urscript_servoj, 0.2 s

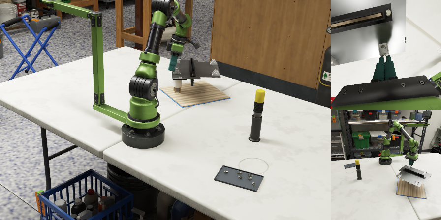R joints -14 23 7 96 -15 80 -135, 371 170 914, -17 13 -98, -77 -64 5, 6. Camera -1131 -1054 1618, 69 58 -43, 65 -76 3
servoj([-0.2398, 0.3980, 0.1236, 1.6727, -0.2620, 1.4032, -2.3538])
rq_move(239)

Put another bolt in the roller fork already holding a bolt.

servoj([-0.2409, 0.3929, 0.1248, 1.6804, -0.2596, 1.3991, -2.3514])
rq_move(254)
